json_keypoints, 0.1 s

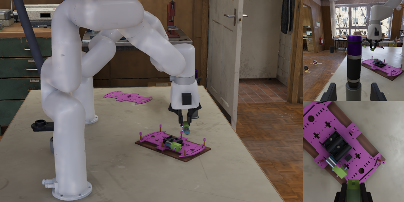R 458 -76 140, 5 13 -99, 100 -1 5, 18. L 554 404 145, 11 -99 0, -99 -11 -1, 52. Camera 208 -1636 709, 8 95 -30, 100 -8 0
{"right": {"points": [452.1, -91.2, 259.2, 439.0, -75.4, 139.4, 477.2, -75.7, 141.3]}, "left": {"points": [540.4, 523.0, 144.7, 518.0, 399.8, 144.7, 589.3, 407.7, 145.2]}}

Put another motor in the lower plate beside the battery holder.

{"right": {"points": [435.5, -49.2, 253.2, 428.0, -36.7, 133.3, 455.2, -30.8, 135.4]}, "left": {"points": [540.3, 523.1, 144.5, 518.0, 399.8, 144.8, 589.3, 407.8, 145.1]}}
